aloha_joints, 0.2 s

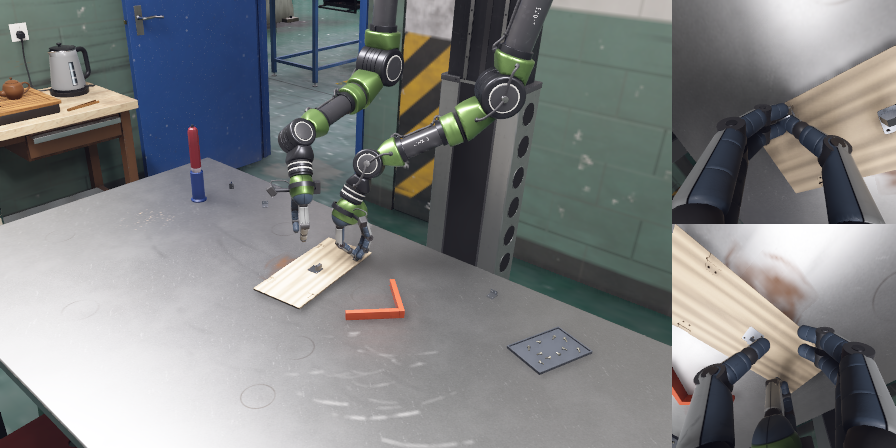R joints -1 -4 80 38 -56 111, 461 -161 91, 0 0 -100, -60 -80 0, 30, tips 0 -24 146, 12 23 146, -12 23 146. L joints -49 7 58 -24 -39 -146, 367 -60 29, -9 16 -98, 87 -46 -16, 0, tips 0 4 144, 12 -4 146, -12 -4 145. Torso joints 828. Base. Camera 1453 824 836, -67 -59 -46, -67 75 2
[-0.858, 0.115, 1.011, -0.418, -0.677, -2.543, 0.00, 0.000, 0.004, 0.144, 0.012, -0.004, 0.146, -0.012, -0.004, 0.145, -0.010, -0.066, 1.395, 0.666, -0.971, 1.943, 0.24, 0.000, -0.024, 0.146, 0.012, 0.023, 0.146, -0.012, 0.023, 0.146, 0.828, 0.000, 0.000, 0.000]

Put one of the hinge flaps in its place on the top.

[-0.856, 0.117, 1.007, -0.418, -0.673, -2.545, 0.00, 0.000, -0.001, 0.141, 0.012, 0.002, 0.143, -0.012, 0.001, 0.144, -0.010, -0.066, 1.395, 0.666, -0.971, 1.943, 0.24, 0.000, -0.025, 0.146, 0.012, 0.024, 0.146, -0.012, 0.023, 0.146, 0.828, 0.000, 0.000, 0.000]
